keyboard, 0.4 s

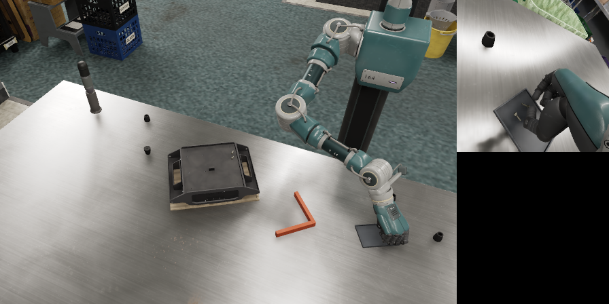R 486 994 627, 1 100 0, 52 -1 -85, 4, tips 18 33 106, 18 61 108, 7 43 74, -10 40 66, -21 39 59. Base. Camera 1010, 0 71 70, 100 -1 0

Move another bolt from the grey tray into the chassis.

> d2 f14 w3
